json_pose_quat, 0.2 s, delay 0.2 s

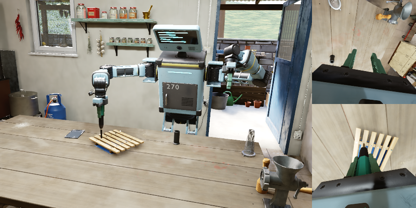R 503 -446 200, 0 0 -100, -100 7 0, 29. L 457 331 441, 42 0 -91, 91 0 42, 44. Base. Camera 1877 246 691, -94 -22 -26, -24 97 3
{"right": {"position": [0.503, -0.446, 0.200], "rotation": [0.001, 0.683, -0.730, 0.000], "gripper": 0.029}, "left": {"position": [0.457, 0.331, 0.441], "rotation": [0.153, 0.691, 0.690, 0.152], "gripper": 0.044}, "base": [0.000, 0.000, 0.000]}

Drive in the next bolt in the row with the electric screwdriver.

{"right": {"position": [0.503, -0.446, 0.195], "rotation": [-0.001, 0.683, -0.730, 0.001], "gripper": 0.000}, "left": {"position": [0.457, 0.330, 0.441]}}
